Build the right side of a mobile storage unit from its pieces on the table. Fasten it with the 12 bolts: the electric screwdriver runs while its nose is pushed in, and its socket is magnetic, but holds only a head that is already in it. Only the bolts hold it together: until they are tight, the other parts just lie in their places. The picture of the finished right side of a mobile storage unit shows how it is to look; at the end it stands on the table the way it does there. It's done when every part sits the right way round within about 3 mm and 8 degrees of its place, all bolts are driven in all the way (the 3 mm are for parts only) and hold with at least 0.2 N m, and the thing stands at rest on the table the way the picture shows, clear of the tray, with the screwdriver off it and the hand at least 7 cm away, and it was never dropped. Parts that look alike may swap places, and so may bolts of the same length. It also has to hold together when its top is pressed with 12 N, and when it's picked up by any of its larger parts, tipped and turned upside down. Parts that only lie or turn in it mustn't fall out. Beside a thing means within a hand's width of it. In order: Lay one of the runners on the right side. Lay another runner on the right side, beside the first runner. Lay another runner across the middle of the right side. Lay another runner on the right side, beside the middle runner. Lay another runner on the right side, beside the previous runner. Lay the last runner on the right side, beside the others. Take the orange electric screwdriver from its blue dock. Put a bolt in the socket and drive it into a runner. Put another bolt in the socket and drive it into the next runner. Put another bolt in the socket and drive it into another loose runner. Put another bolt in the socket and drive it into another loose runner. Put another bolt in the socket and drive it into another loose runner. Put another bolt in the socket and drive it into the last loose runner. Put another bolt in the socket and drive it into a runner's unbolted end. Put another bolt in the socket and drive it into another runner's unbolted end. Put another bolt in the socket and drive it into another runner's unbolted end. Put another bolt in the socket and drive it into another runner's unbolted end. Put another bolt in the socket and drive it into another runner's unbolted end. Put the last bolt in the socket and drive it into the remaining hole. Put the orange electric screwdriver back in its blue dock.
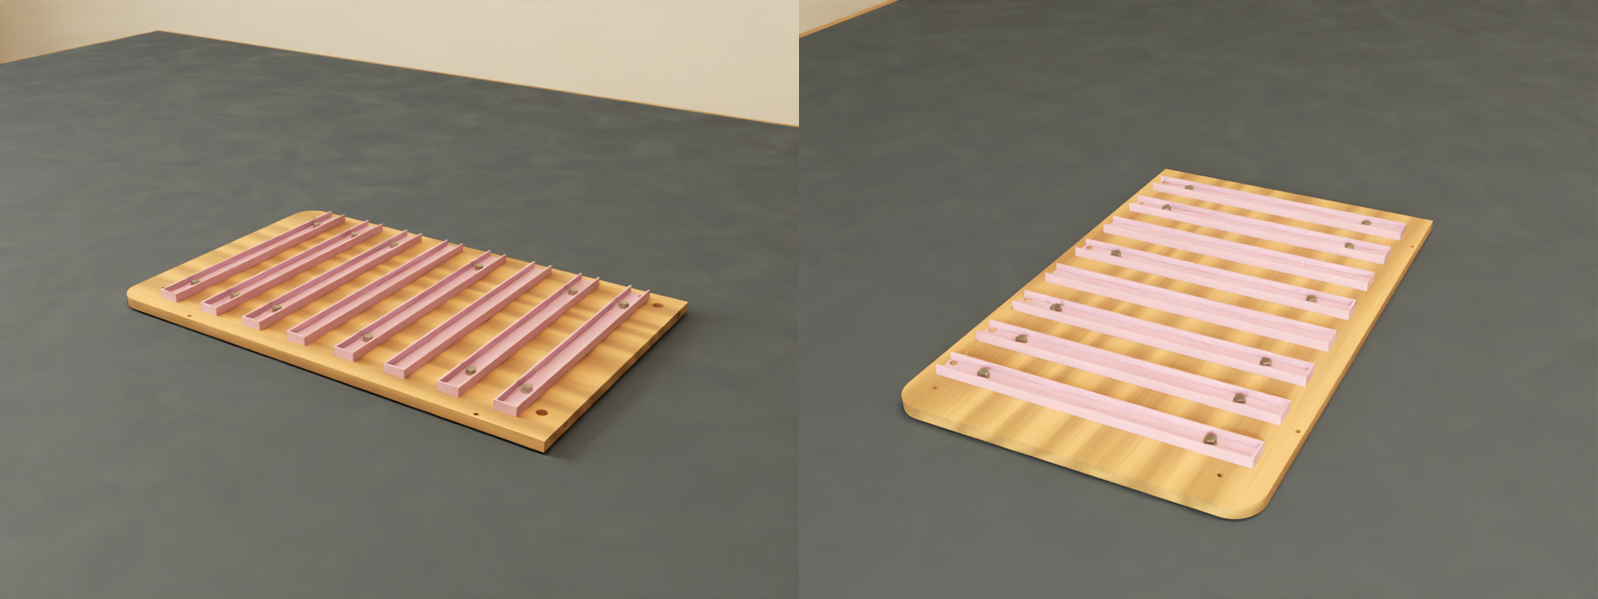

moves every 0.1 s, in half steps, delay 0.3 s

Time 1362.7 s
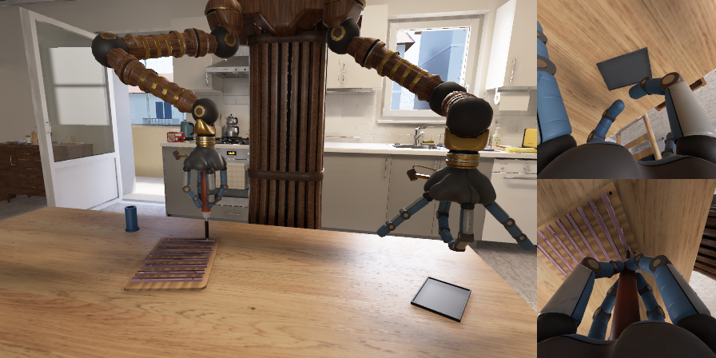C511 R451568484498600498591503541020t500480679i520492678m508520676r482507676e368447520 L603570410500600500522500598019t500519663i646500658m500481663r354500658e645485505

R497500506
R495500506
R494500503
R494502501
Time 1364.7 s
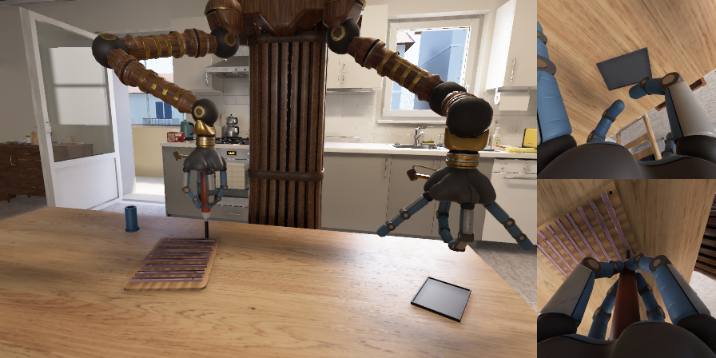C511 R450568484498600498591503541020t500480679i520492678m508520676r482507676e367448520 L603570410500600500522500598019t500519663i646500658m500481663r354500658e645485505

hold
R500500502
R500492504
R502486504
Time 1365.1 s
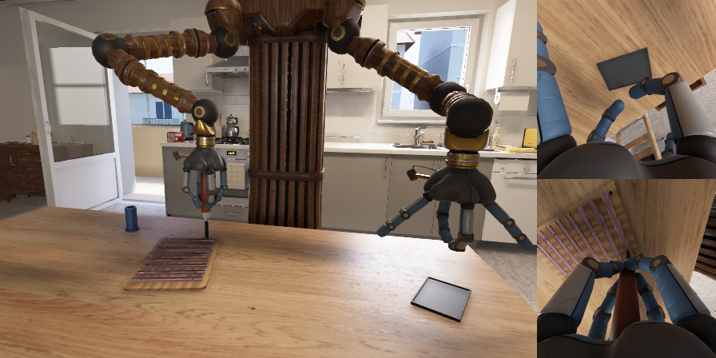C511 R450568484498600498591503541020t500480679i520492678m508520676r482507676e367448520 L603570410500600500522500598019t500519663i646500658m500481663r354500658e645485505

R506484503
R508484503
R506488503
R502494502
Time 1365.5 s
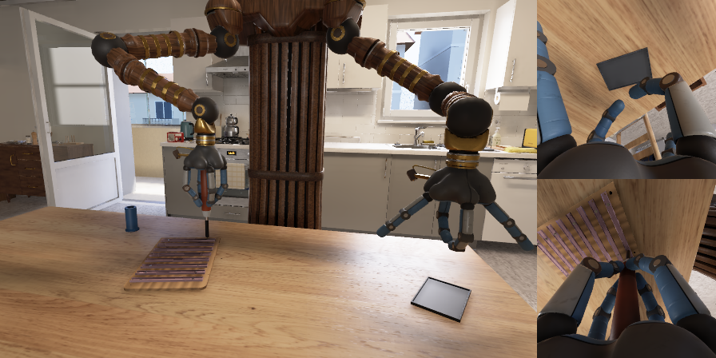C511 R451566484498600497591503541020t500480679i520492678m508520676r482507676e367447520 L603570410500600500522500598019t500519663i646500658m500481663r354500658e645485505

hold
hold
hold
Rt499528482
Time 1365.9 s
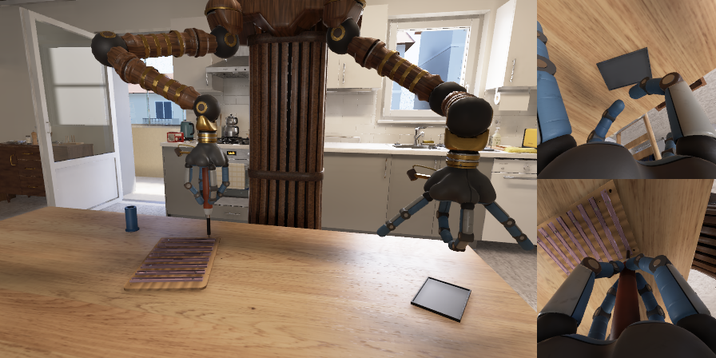C511 R452565484498600497591503541020t500480679i520492678m508520676r482507676e367447520 L603570410500600500522500598019t500519663i646500658m500481663r354500658e645485505

Rt499528482
Rt499528482
Rt499528482
Rt499528482
Rt499528482
Rt499528482
Rt499528482
Rt499528482
Rt499528482
Rt499528482
Rt499528482
Rt499528482
Rt499528482
R496502502t499528482
R494508501t499528482
R494508501t499528482
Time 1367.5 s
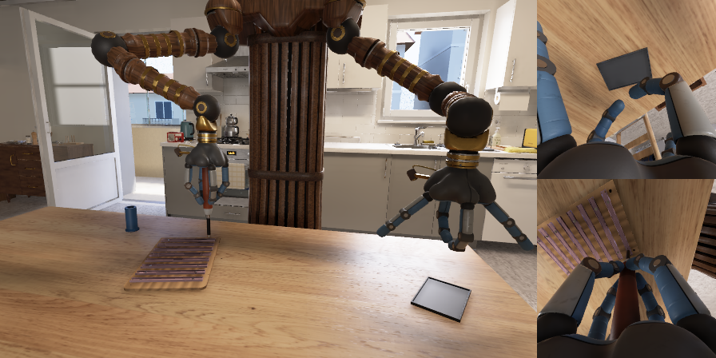C511 R452565484498600497591503541020t500480679i520492678m508520676r482507676e367447520 L603570410500600500522500598019t500519663i646500658m500481663r354500658e645485505

R496508504t499528482
R498506504t499528482
Rt499528482i460512470
R498500502t499528482
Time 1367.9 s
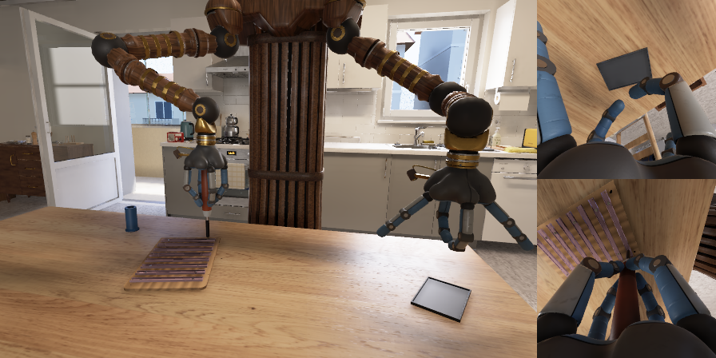C511 R451567484498600497591503541020t500480679i520492678m508520676r482507676e367448520 L603570410500600500522500598019t500519663i646500658m500481663r354500658e645485505

R500500502t499528482
Rt499528482
R502498502t499528482
Rt499528482
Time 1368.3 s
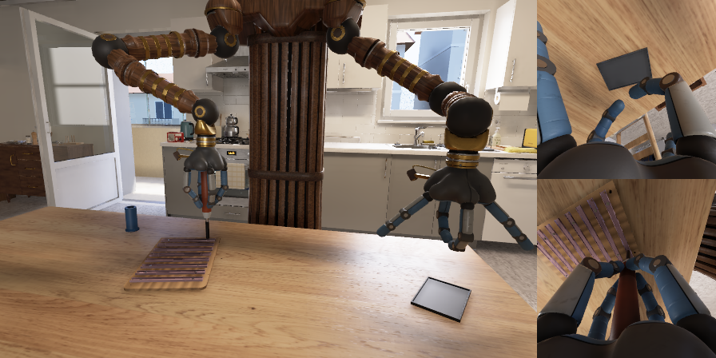C511 R451568484498600498591503541020t500480679i520492678m508520676r482507676e368448520 L603570410500600500522500598019t500519663i646500658m500481663r354500658e645485505

R498498500t499528482
Rt499528482
R496496502t499528482
R496496504t499528482
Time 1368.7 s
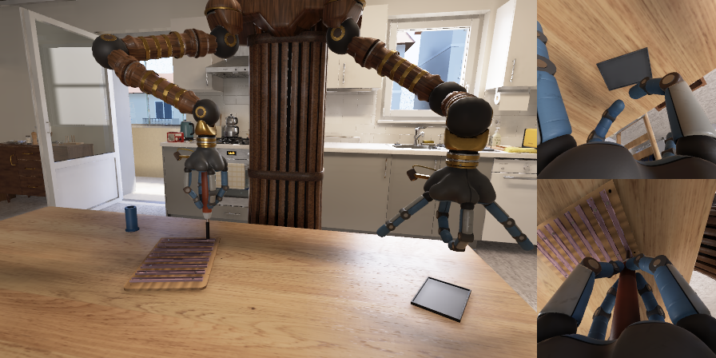C511 R451568483498600498591503541020t500480679i520492678m508520676r482507676e368449520 L603570410500600500522500598019t500519663i646500658m500481663r354500658e645485505

R495498506t499528482r536490472
R497498506t499528482
R501498506t499527482
R504498504t499528482
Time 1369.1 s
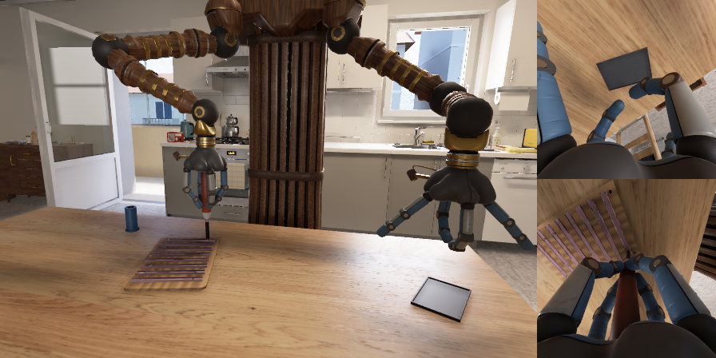C511 R451568484498600498591503541020t500480679i520492678m508520676r482507676e367448521 L603570410500600500522500598019t500519663i646500658m500481663r354500658e645485505

R504498500t499528482
R502496498t499528482
R498496498t499528482
R496498498t499528482
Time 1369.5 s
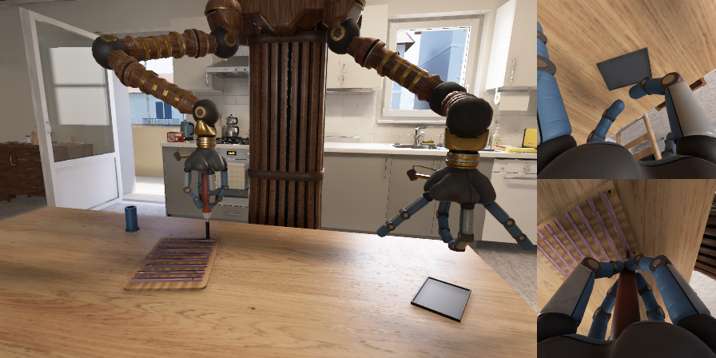C511 R451568484498600497591503541020t500480679i520492678m508520676r482507676e368449520 L603570410500600500522500598019t500519663i646500658m500481663r354500658e645485505

R494498499t499528482
R496498504t499527482m491461470
R497498506t499527482
R500500504t499527482
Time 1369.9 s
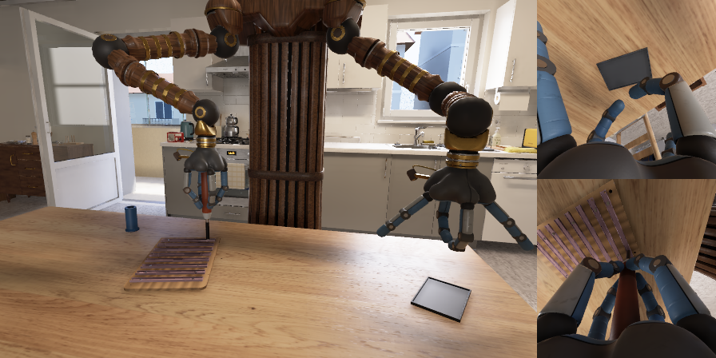C511 R451568483498600498591503541020t500480679i520492678m508520676r482507676e368449520 L603570410500600500522500598019t500519663i646500658m500481663r354500658e645485505

Rt499527482
Rt499527482
R500498502t499527482
Rt499527482
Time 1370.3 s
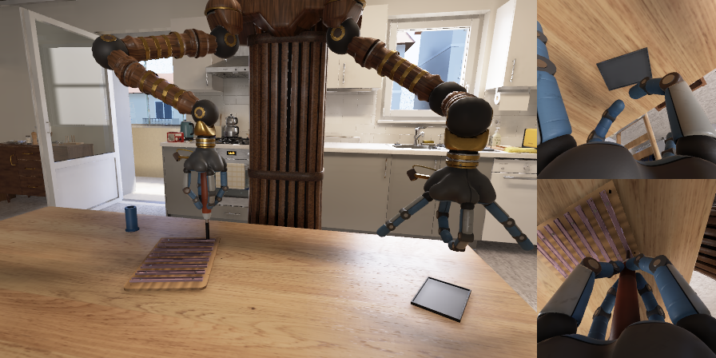C511 R451569484498600498591503541020t500480679i520492678m508520676r482507676e368449520 L603570410500600500522500598019t500519663i646500658m500481663r354500658e645485505

Rt499527482
Rt499527482
Rt499527482
Rt499527482
Rt499527482
Rt499527482
Rt499527482
Rt499527482
Rt499527482
Rt499527482
Rt499527482
Rt499527482
Rt499527482
Rt499527482
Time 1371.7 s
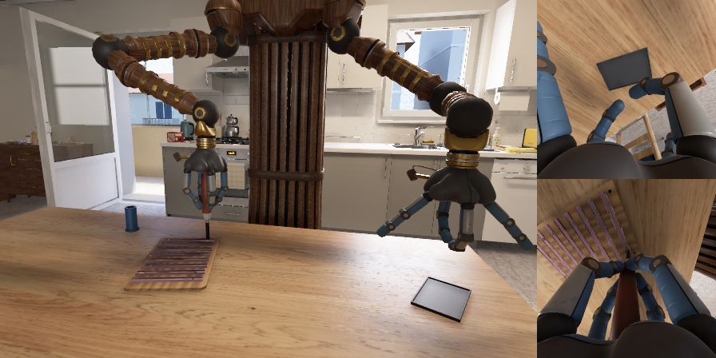C511 R451569484498600498591503541020t500480679i520492678m508520676r482507676e368449520 L603570410500600500522500598019t500519663i646500658m500481663r354500658e645485505

Rt499527482
Rt499527482
Rt499527482
Rt499527482
Rt499527482
Rt499527482
Rt499527482
Rt499527482
Rt499527482
Rt499527482
Rt498527482
Rt498527482
Rt498527482
Rt498527482r537489472
Rt498527482
Rt498527482
Rt498527482
Rt498527482
Rt498527482
Rt498527482
Rt498527482
R500502502t498527482
R500506504t498527482i460511471
R498510504t498527482
R498512504t498527482
R498512504t498527482
R498512504t498527482
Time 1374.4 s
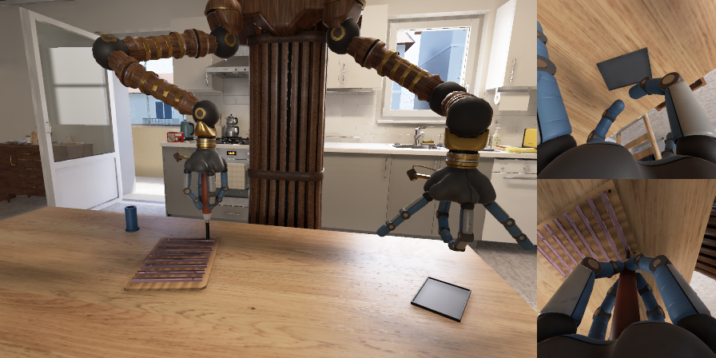C511 R451570484498600498591503541020t500480679i520492678m508520676r482507676e368450520 L603570410500600500522500598019t500519663i646500658m500481663r354500658e645485505

R498514504t498527482e507506495
R498516504t498527482
R498518504t500530480i460508470m492463473r535493474
R498520504
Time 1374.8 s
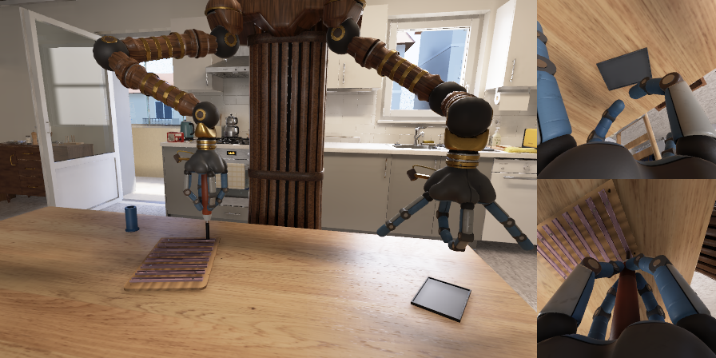C511 R451570484498600497591503541020t500480679i520492677m508520676r482507676e368450520 L603570410500600500522500598019t500519663i646500658m500481663r354500658e644485505

R498522504
R497524506t500529480
R497526506
R497528506m491463474
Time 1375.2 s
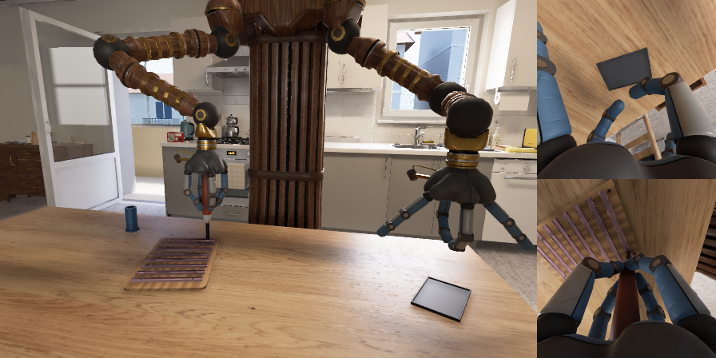C511 R451570484498600497591503541020t500481678i519492677m509520676r482508675e368450520 L603570410500600500522500598019t500519663i646500658m500481663r354500658e644485505

R497528506
R497530506
R497534506
R497536508
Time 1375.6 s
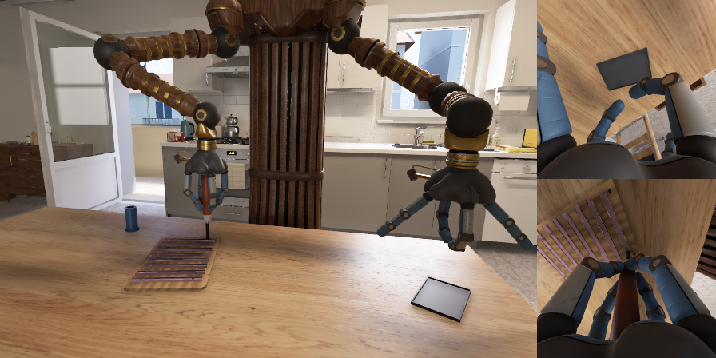C511 R451571484497600497591504541020t500481678i519492677m509520676r482508675e368450520 L603570410499600500522500598019t500519663i646500658m500481663r354500658e644485505

R497538508
R495540508
R495542506
R495544506
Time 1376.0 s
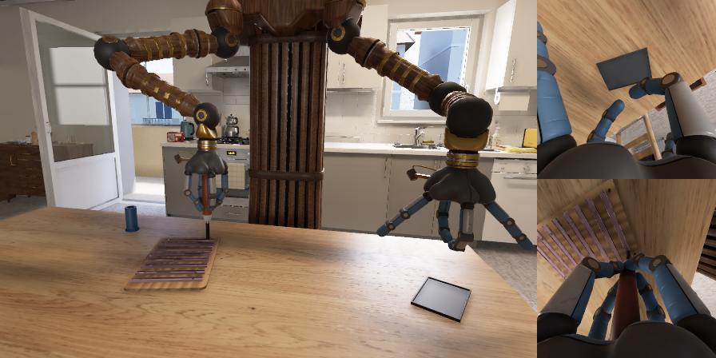C511 R451571484497600497591504541019t500481678i519491677m509520676r482508675e368450520 L603570410499600500522500598019t500519663i646500658m500481663r354500658e644485505

R495546508
R495546508
hold
R495548508
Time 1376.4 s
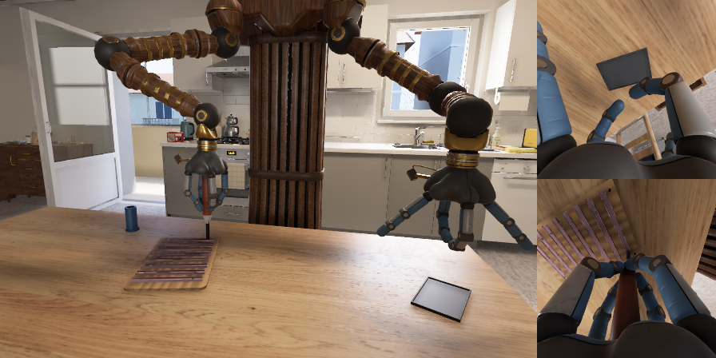C511 R451571484497600497591504541019t500481678i519491677m509520676r483508675e368450520 L603570410499600500522500598019t500519663i646500658m500481663r354500658e644485505

hold
hold
R495548508
hold
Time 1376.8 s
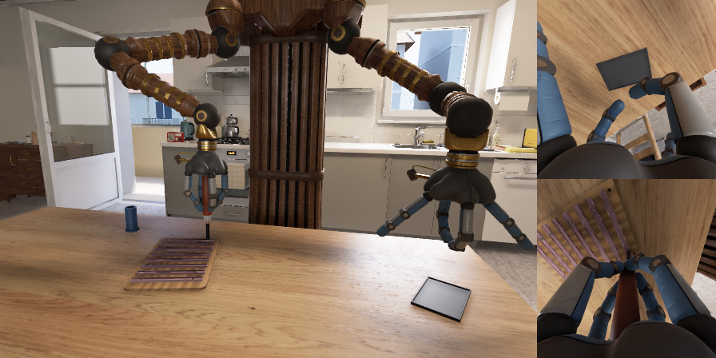C511 R451571484497600496591504541019t500481678i519491677m509520675r483508675e368450520 L603570410499600500522500598019t500519663i646500658m500481663r354500658e644485504

R495548508
Ri461509471
hold
hold
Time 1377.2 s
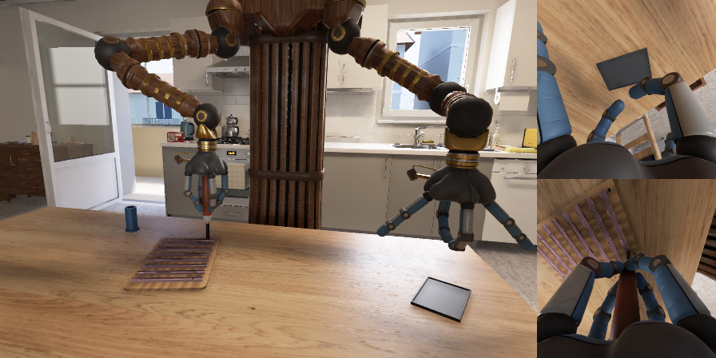C511 R451571484497600496591504541019t500481678i519491677m509520675r483508675e368451520 L603570410499600500522500598019t500519663i646500658m500481663r354500658e644485504

R495548510
hold
hold
hold
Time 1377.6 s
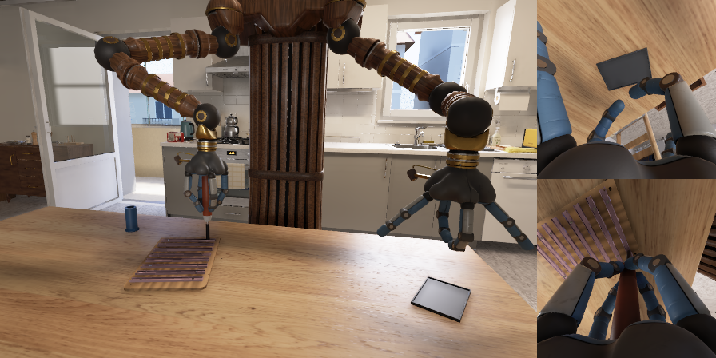C511 R451571484498600496591504542019t500481678i519490677m511519675r483510674e368451520 L603570410499600500522500598019t500519663i646500658m500481663r354500658e644485504

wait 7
R495548510502498500500
R495548510502494500500
R495520508502492498500
R494448503502494498500
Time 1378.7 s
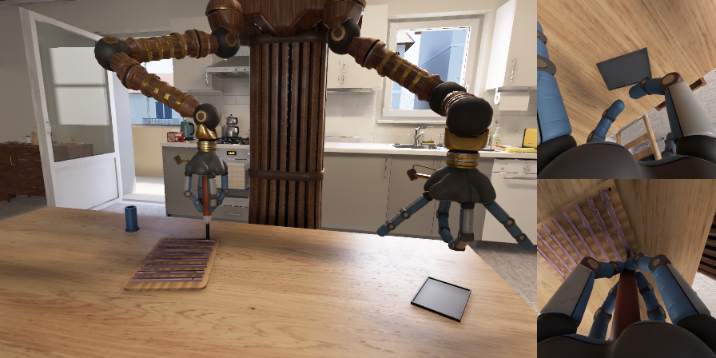C511 R451571484498600496591504542019t500481678i519490677m511519675r483510674e368451520 L603570410499600500522500598019t500519663i646500658m500481663r354500658e644485504

R496400502e486426497
R500424504i460509471
R503474506
hold
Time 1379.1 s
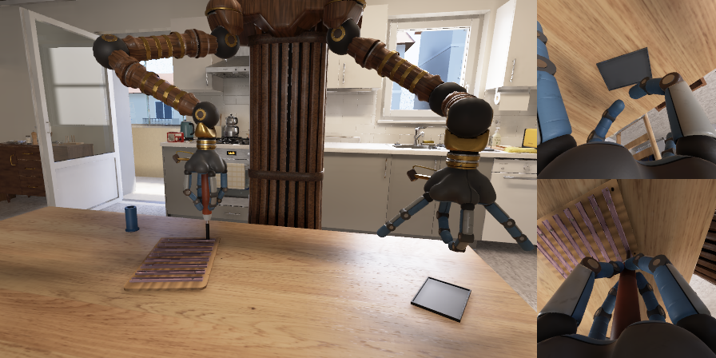C511 R451564483498600496589503546019t500481678i519491677m510520676r483510675e366442520 L602570409500600500522500598019t500519663i646500658m500481663r354500658e645485505

hold
hold
hold
hold
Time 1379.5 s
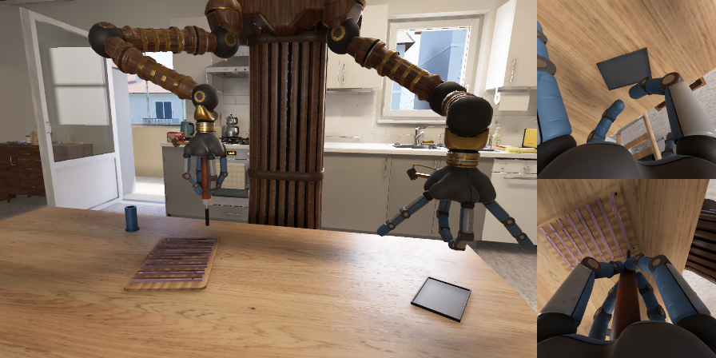C511 R451557484498600497589503546019t500481678i519491677m510520676r483510675e366439520 L603570410500600500522500598019t500519663i646500658m500481663r354500658e645485505

hold
hold
hold
hold
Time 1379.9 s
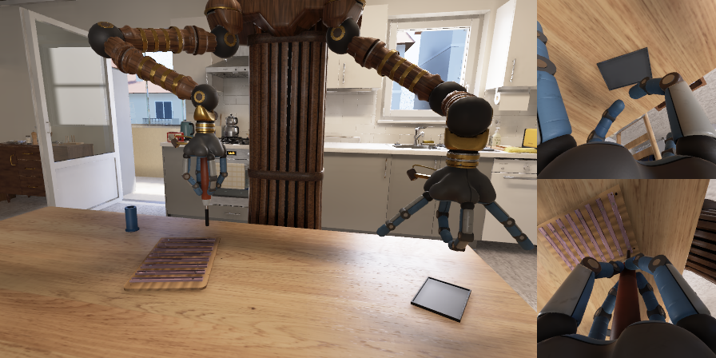C511 R451558484498600497589503546019t500481678i519491677m510520676r483510675e366439520 L603570410500600500522500598019t500519663i646500658m500481663r354500658e645485505

hold
Ri460509470m490463473
hold
hold
hold
hold
hold
hold
hold
hold
hold
hold
hold
hold
Rr534491475
hold
hold
hold
hold
hold
hold
hold
hold
hold
hold
Rt500528481
hold
hold
hold
hold
hold
hold
hold
Ri460508470
hold
hold
hold
hold
hold
hold
hold
hold
hold
hold
hold
hold
hold
Rr534492475
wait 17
Ri460508469
hold
hold
hold
hold
hold
hold
Rt500528482
hold
Rm491463473
hold
Rt500528481
hold
hold
